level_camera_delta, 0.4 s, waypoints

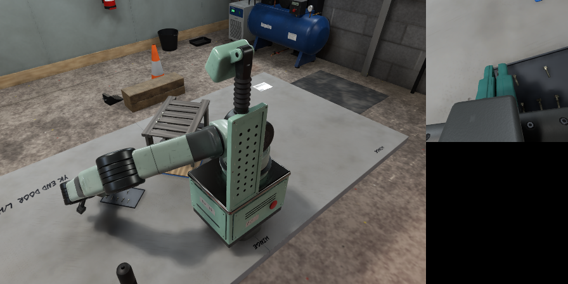R -424 843 822, 17 62 76, 95 11 -31, 6. Camera 1644, -1 61 79, 100 2 0

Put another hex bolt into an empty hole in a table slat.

R538374553460498510494
